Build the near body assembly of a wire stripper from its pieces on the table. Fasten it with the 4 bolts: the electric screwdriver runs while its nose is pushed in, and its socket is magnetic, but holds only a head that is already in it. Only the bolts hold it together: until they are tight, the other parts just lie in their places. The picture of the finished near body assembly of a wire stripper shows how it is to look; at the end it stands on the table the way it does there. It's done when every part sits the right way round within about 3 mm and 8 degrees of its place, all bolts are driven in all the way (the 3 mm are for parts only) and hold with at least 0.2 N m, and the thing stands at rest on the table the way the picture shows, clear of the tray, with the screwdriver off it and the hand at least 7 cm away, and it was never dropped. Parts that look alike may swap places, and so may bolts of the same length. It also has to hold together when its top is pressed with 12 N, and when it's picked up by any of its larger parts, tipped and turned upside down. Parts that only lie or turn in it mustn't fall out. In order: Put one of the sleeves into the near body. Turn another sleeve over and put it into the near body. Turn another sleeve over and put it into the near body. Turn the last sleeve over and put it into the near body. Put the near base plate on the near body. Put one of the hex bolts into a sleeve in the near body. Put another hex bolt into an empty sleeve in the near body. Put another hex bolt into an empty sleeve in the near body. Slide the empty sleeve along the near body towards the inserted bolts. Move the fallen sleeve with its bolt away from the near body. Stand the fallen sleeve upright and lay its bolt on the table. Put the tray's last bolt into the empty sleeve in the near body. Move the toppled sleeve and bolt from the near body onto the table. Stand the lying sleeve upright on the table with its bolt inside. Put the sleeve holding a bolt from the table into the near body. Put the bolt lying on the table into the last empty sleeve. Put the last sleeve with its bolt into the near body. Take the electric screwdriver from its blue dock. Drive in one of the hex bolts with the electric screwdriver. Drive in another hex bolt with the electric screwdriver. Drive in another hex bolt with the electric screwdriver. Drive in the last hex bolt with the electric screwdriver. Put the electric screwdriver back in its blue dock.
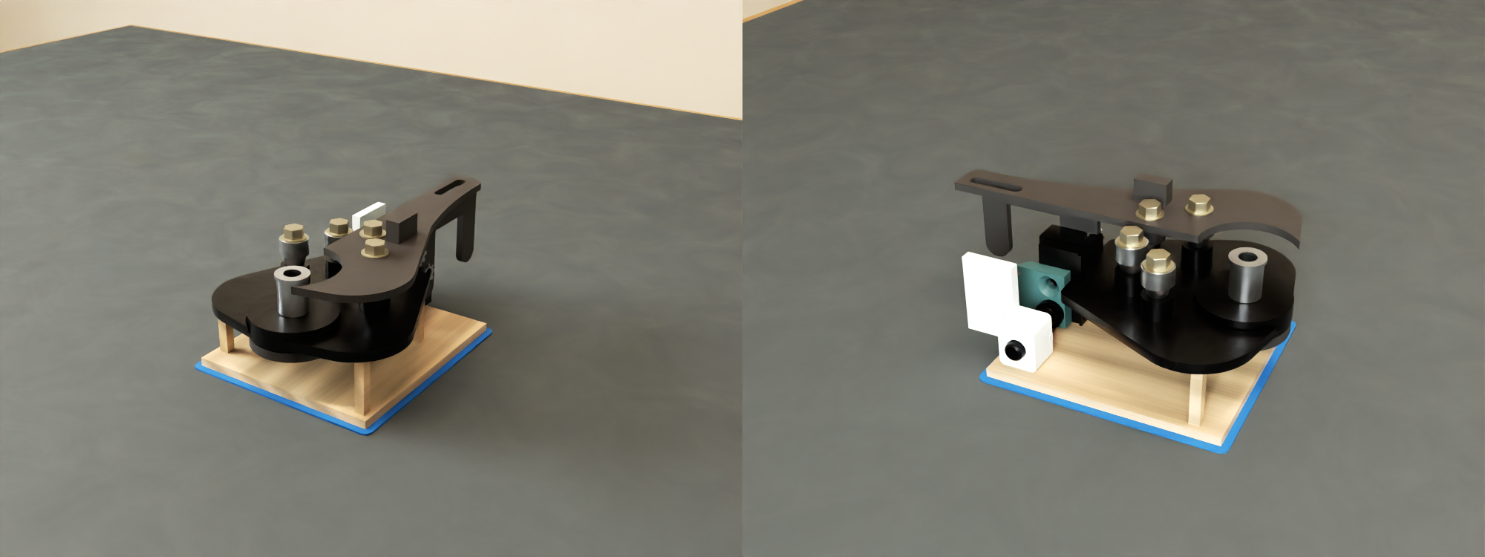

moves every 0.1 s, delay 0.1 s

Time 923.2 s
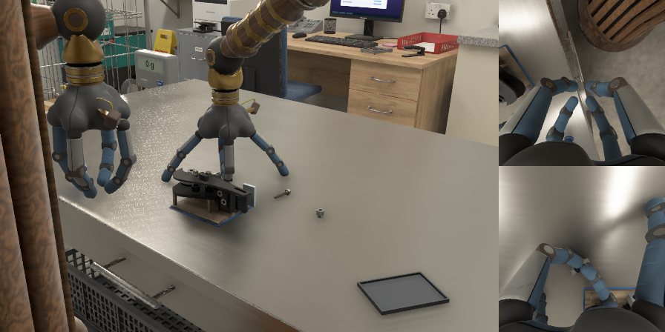C522 R488623532500600500515500401001t500490661i636500665m500510662r364500665e534493460 L434596463500600500482500402028t500524679i524500679m500476679r477501679e333536440

Ri492500505r508500505
hold
hold
Ri492500505
Rr508500505
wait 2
Ri492500505
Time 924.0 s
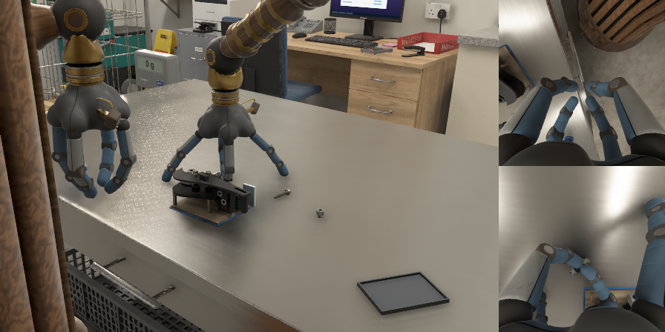C522 R488623532500600500515500401001t500490661i635500665m500510662r365500665e534493460 L434596463500600500482500402028t500524679i524500679m500476679r477501679e333536440

hold
hold
hold
hold
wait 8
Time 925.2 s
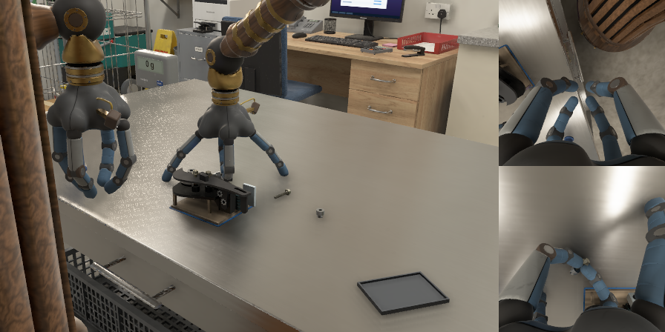C522 R488623532500600500515500401001t500490661i635500665m500510662r365500665e534493460 L434596463500600500482500402028t500524679i524500679m500476679r477501679e333536440

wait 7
Rt500503499m500495497
R500500498t500502499m500496497
R499499498m500496498
R499499499m500497498
R498498499i495500504r505500504
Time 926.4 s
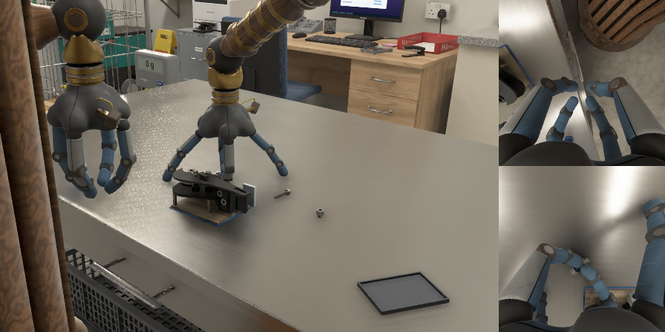C522 R488623532500600500515500401001t500489662i633500667m500511662r367500666e535493460 L434596463500600500482500402028t500524679i524500679m500476679r477501679e333536440

R497497499e497497503
R497497498t500501499i496500503
R497497498i494500504m500497498r505500504
R497496498i496500503
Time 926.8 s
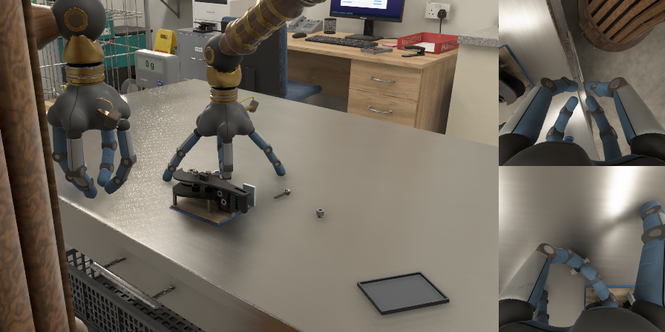C522 R487622531500600500514500401002t500489662i630500669m500511662r370499669e535491460 L434596463500600500482500402028t500524679i524500679m500476679r477501679e333536440

R497496499t500502499i498500502r502501502
R497496499r501501500
R496496499i501500499r499500499
R496496498i501500499
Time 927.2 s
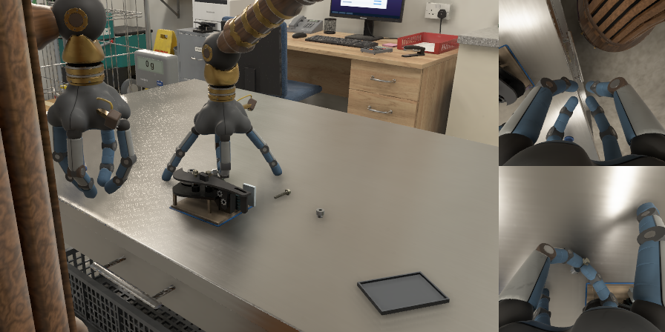C522 R486620531500600500514500401002t500489662i627500672m500511662r373500672e535491461 L434596463500600500482500402028t500524679i524500679m500476679r477501679e333536440

R496497498
R498498499
hold
hold
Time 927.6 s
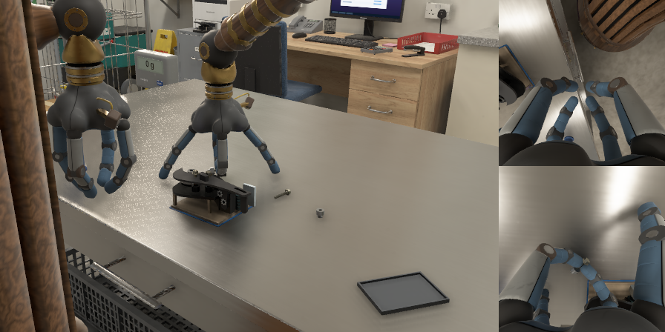C522 R484620531500600499514499401002t500489663i628500671m500511662r372500671e535490461 L434596463500600500482500402028t500524679i524500679m500476679r477501679e333536440

R499499499
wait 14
Rt500502498
hold
hold
hold
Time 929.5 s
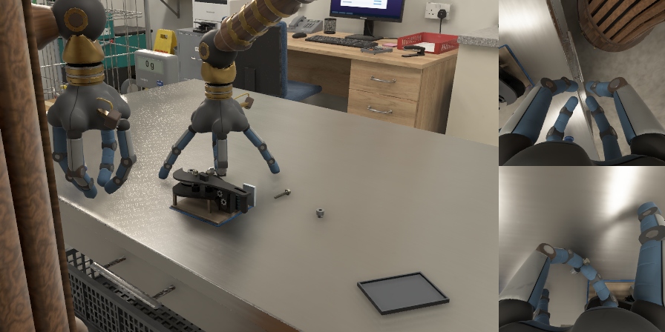C522 R484620531500600499514499401002t500489662i628500671m500511662r372500671e535490461 L434596463500600500482500402028t500524679i524500679m500476679r477501679e333536440

hold
Rt500502499
hold
hold
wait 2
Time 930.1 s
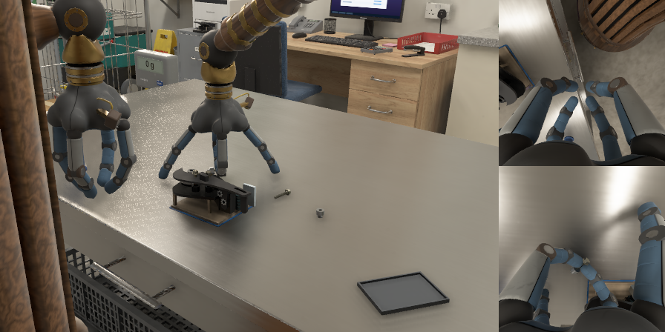C522 R484620531500600499514499401002t500489662i628500671m500511662r372500671e535490461 L434596463500600500482500402028t500524679i524500679m500476679r477501679e333536440

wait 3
Rm500498499
hold
Ri501500499r499500499
Ri502500498r498500498
Rt500501499i504500497m500499499r496500497
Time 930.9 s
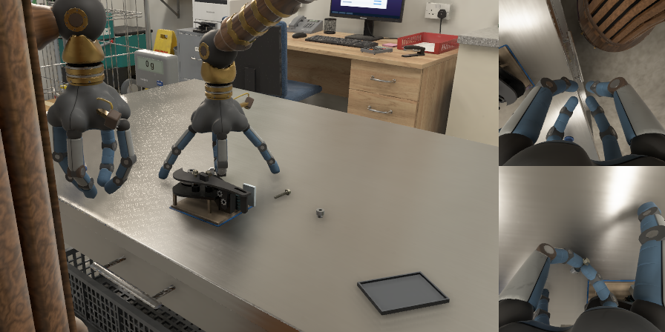C522 R484620531500600499514499401002t500489662i628500670m500511663r372500670e535490461 L434596463500600500482500402028t500524679i524500679m500476679r477501679e333536440

Ri505500497r494500497
Ri506500496r494500496
Rt500501500i505500497r495500497
Ri505500497r496500497
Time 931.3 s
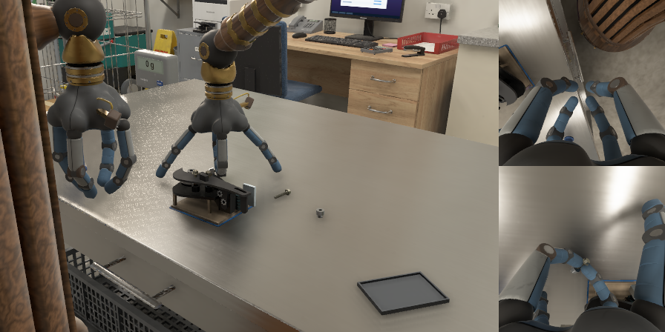C522 R484620531500600499514499401003t500489662i634500667m500511663r365500667e535490461 L434596463500600500482500402028t500524679i524500679m500476679r477501679e333536440

Ri504500497r496500497
Ri503500498
Rr498500498
Ri502500499
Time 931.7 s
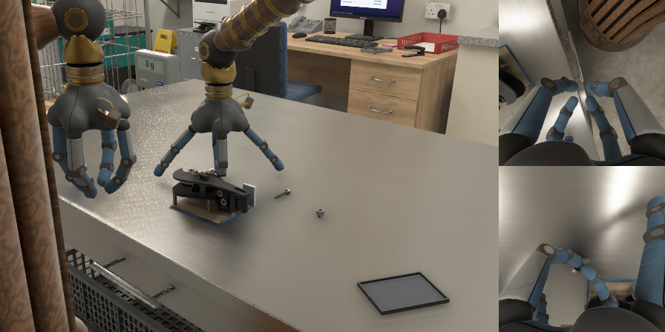C522 R484620531500600499514499401003t500489663i639500663m500511663r361500664e535490461 L434596463500600500482500402028t500524679i524500679m500476679r477501679e333536440

Ri501500499r498500499
Ri501500499
Ri502500498
Rt500500499i501500499r498500499
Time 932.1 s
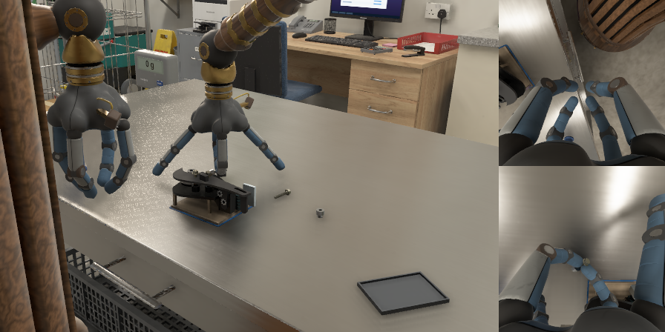C522 R484620531500600499514499401003t500489663i641500662m500511663r359500662e535490461 L434596463500600500482500402028t500524679i524500679m500476679r477501679e333536440

hold
hold
hold
hold
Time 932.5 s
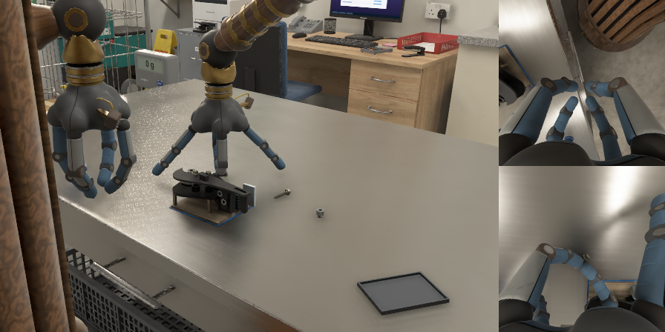C522 R484620531500600499514499401001t500489662i641500661m500510662r358500661e535490461 L434596463500600500482500402028t500524679i524500679m500476679r477501679e333536440

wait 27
Rt500501500m500498499
R500496499t500506496i497500502m500492494r501500500
R500499499t500510492i493500505m500484487r503500502
Rt500512490i492500506m500482484r506500505
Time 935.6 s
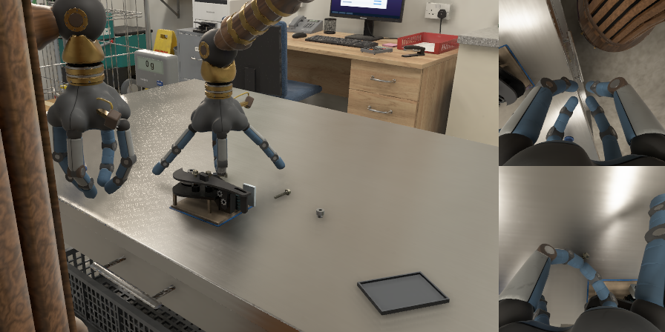C522 R484619531500600500514500401000t500492660i638500664m500507660r362500665e535490461 L434596463500600500482500402028t500524679i524500679m500476679r477501679e333536440

Ri492500506m500483486r505500504
Ri492500505m500484487r504500503
Ri492500505r504500502
Rt500511491i493500504m500484486r503500502
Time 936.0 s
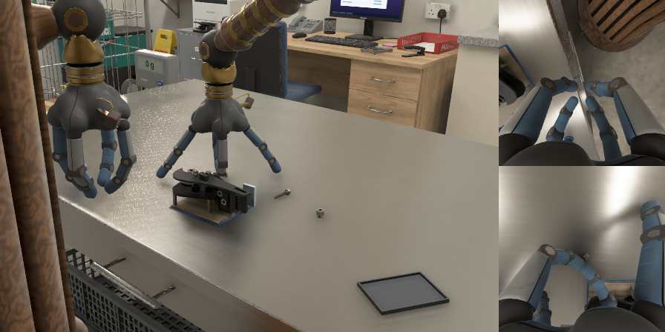C522 R484620531500600499514499401000t500493660i629500670m500506659r369500669e535491461 L434596463500600500482500402028t500524679i524500679m500476679r477501679e333536440

R499494499t500507494i499500501m500489490r498500499
R499488499t500502499i511500493m500496497r490500493
R500486500t500491503i518500487m500510503r487500489
R500489499t500487502i516500488m500517504
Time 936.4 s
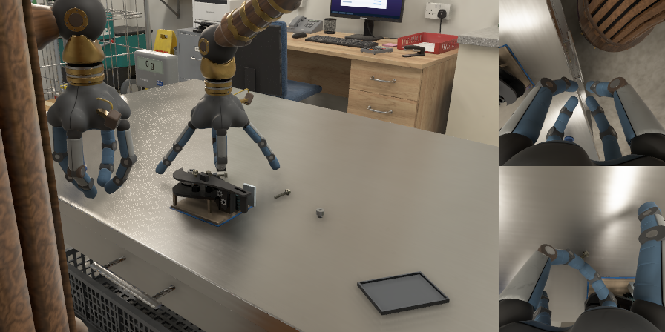C522 R484616531500600500514500401000t500491661i635500666m500508660r362500665e537488461 L434596463500600500482500402028t500524679i524500679m500476679r477501679e333536440

R500493499t500483502i511500491m500520503r493500494
Rt500483501m500519502r495500496
hold
hold
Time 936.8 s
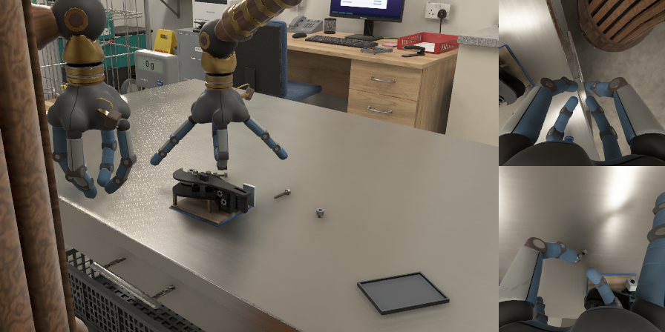C522 R484614531500600500514500401040t500470663i646500658m500529663r354500657e537488461 L434596463500600500482500402028t500524679i524500679m500476679r477501679e333536440

R499499499
hold
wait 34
R500501499t500504500m500496500
R500506499t500506500m500495500
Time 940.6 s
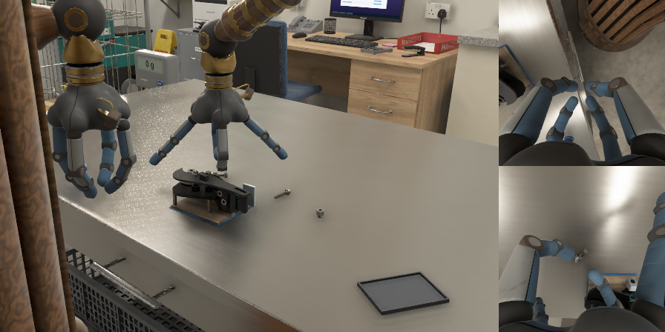C522 R484615531500600499514499401043t500469663i646500657m500532663r354500657e537488461 L434596463500600500482500402028t500524679i524500679m500476679r477501679e333536440

R501510499501499500500t500508500m500492500
R501511499t500505500
R501511499500499499500t500505500m500495500
R500509499t500504500m500495500
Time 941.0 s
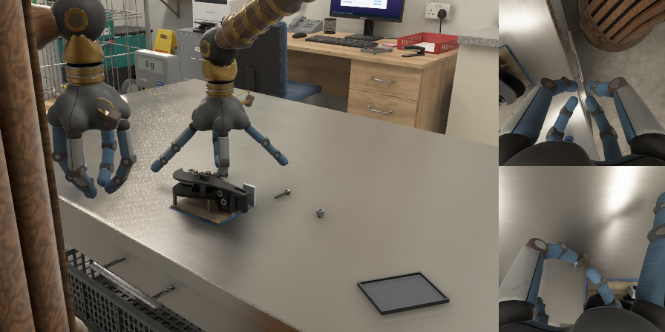C522 R485620531501600500516500401027t500477663i646500657m500524663r354500657e535491461 L434596463500600500482500402028t500524679i524500679m500476679r477501679e333536440

R500507499t500502499i499500501m500497498r501500501
R500506499t500504498i493500506m500493496r504500504
R500505499t500505497m500492495r509500507e494502502
Ri492500506r509500508
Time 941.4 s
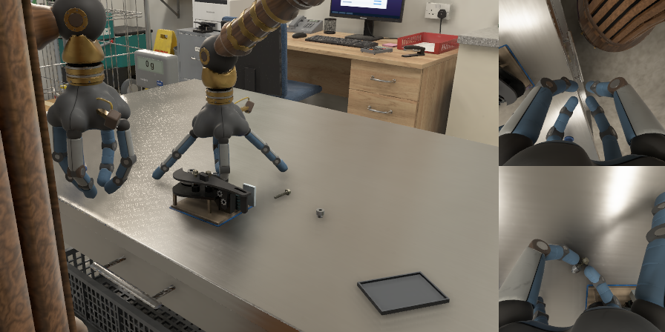C522 R485623531501600500516499401016t500482661i641500662m500517660r358500661e533493461 L434596463500600500482500402028t500524679i524500679m500476679r477501679e333536440

Rt500503498i492500506m500495498r508500506
Rt500497503i507500494m500505504r495500496
Rt500497503m500505504r492500493
Rt500502503m500500504
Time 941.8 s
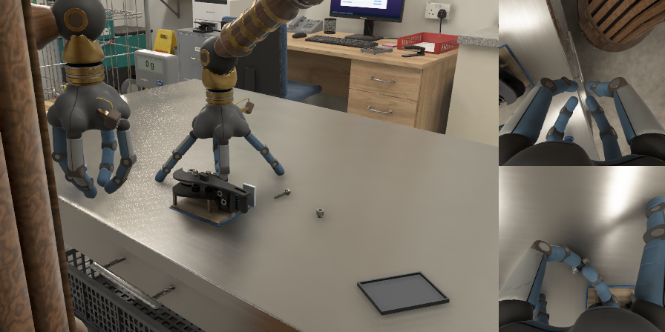C522 R485623531501600500516500401016t500482662i643500660m500517661r357500660e533492461 L434596463500600500482500402028t500524679i524500679m500476679r477501679e333536440

Rr497500497
Rt500505500i501500499
Rt500505500m500495500
Rt500505500m500495500
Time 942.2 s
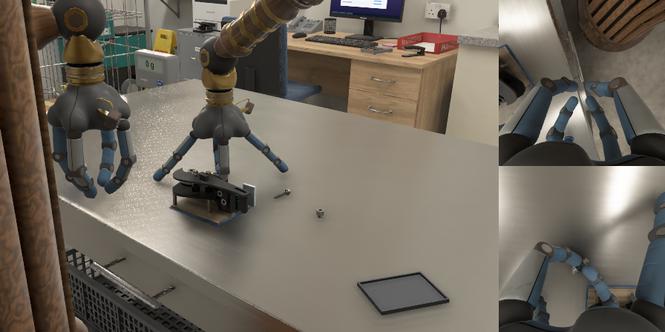C522 R485623531501600500516500401007t500487663i646500657m500514663r357500660e533492461 L434596463500600500482500402028t500524679i524500679m500476679r477501679e333536440

Rt500505500m500495500
Rt500500499m500499499
R500500499t500502498i498500502m500496497r498500498
Rt500503496i493500506m500493494r501500501
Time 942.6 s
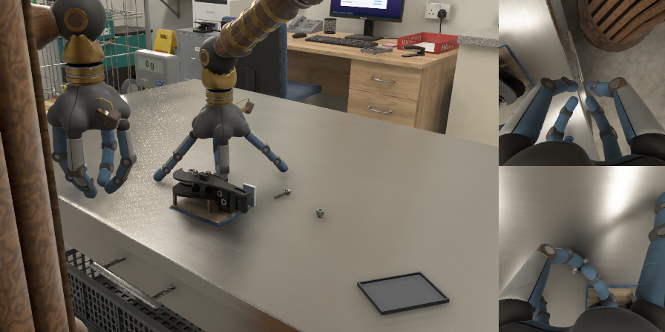C522 R485623531501600500516500401003t500489663i646500658m500512663r358500661e533492461 L434596463500600500482500402028t500524679i524500679m500476679r477501679e333536440

Rt500505496i492500506m500492494r506500504
Ri492500506m500493495r508500506
Ri492500506r508500506
Ri492500505r508500506
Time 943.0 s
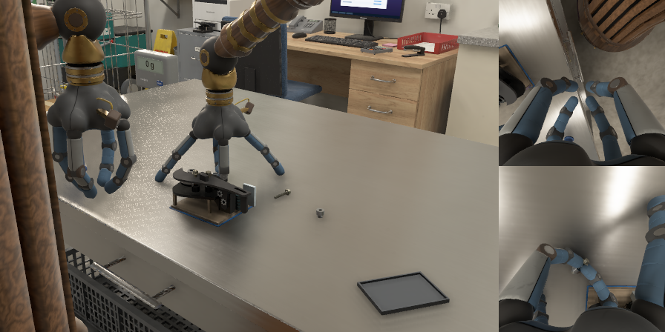C522 R485623531500600500516500401001t500490662i637500665m500510662r362500664e533492461 L434596463500600500482500402028t500524679i524500679m500476679r477501679e333536440

Ri492500505r508500506
Ri492500505r508500506
R499500499i492500505r508500506
R500500499i492500505
R502501499i492500505
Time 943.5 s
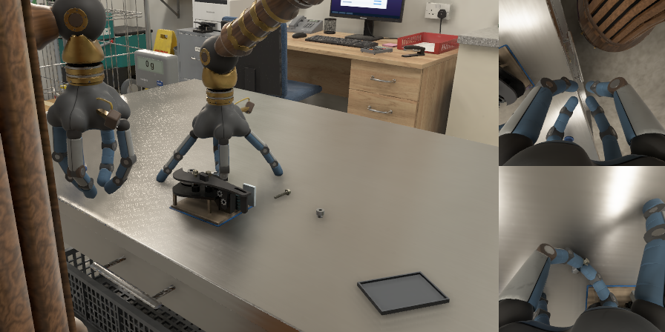C522 R485623531501600500516500401001t500490662i633500667m500510662r364500666e533492461 L434596463500600500482500402028t500524679i524500679m500476679r477501679e333536441

R504501499i492500505
R505502499i492500505
R506503499i492500505
R507503499i492500505
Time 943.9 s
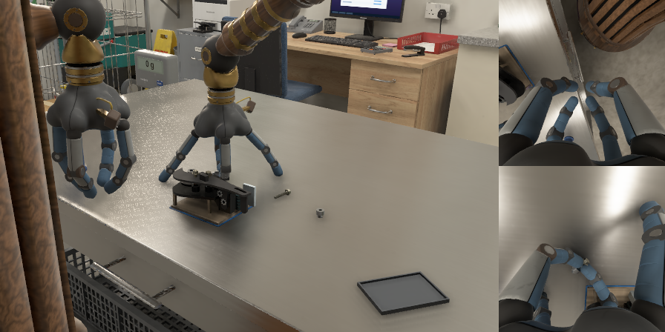C522 R486622532501600500516500401001t500490662i629500670m500510662r365500667e534492461 L434596463500600500482500402028t500524679i524500679m500476679r477501679e333536440

R508503499500500501500i491500505
R509504499i491500504
R509504499i492500504
R509504499
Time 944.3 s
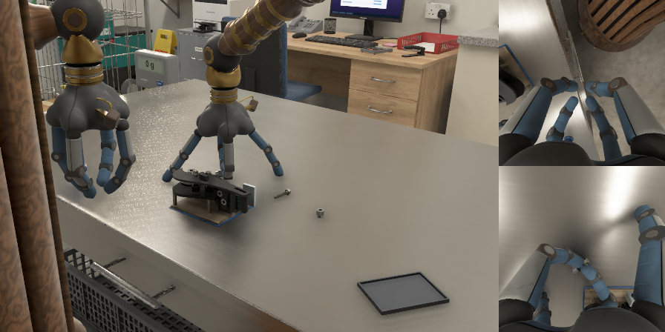C522 R488622532502600500516500401001t500490662i621500674m500510662r365500667e535492460 L434596463500600500482500402028t500524679i524500679m500476679r477501679e333536440

R508501499
R506499499i497500502m500493495
R505497499
R504496499
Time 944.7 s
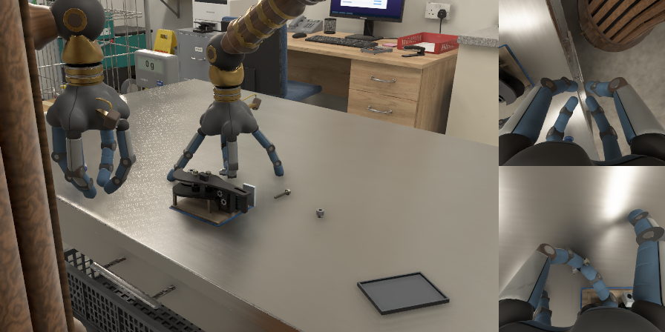C522 R490621532502600500516500401001t500490662i615500677m500510662r369500670e536491460 L434596463500600500482500402028t500524679i524500679m500476679r477501679e333536441

R503497499
hold
hold
hold
